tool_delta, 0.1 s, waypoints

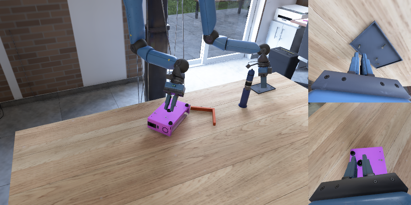R 75 669 929, -29 69 -67, -91 3 42, 19. L 688 743 1276, 16 95 -27, 51 16 85, 10. Base. Camera 1547, 0 56 83, 100 0 0

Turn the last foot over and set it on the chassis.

R498546505501494502481 L481535501487488499499 B500500500
